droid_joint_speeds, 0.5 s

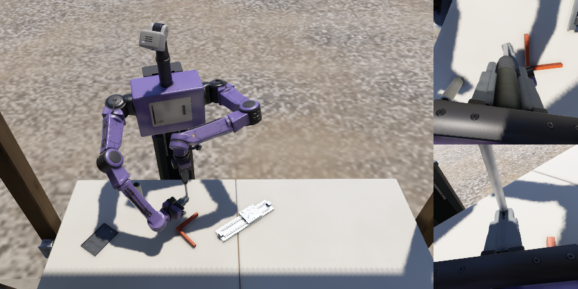R joints 80 16 49 61 31 -94 77, 419 -8 78, -64 72 -28, 75 66 -1, 2. L joints 104 21 81 107 -48 -100 36, 411 -1 244, 0 1 -100, 98 20 0, 29. Torso joints 774. Base. Camera 1498 -99 1486, -70 16 -70, 24 97 -2

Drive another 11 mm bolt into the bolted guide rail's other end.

[0.00, 0.00, 0.00, -0.01, 0.00, -0.01, 0.00, 0.82, 0.00, 0.00, 0.00, 0.00, 0.00, 0.00, 0.00, 1.00, 0.000, 0.000, 0.000, 0.000]
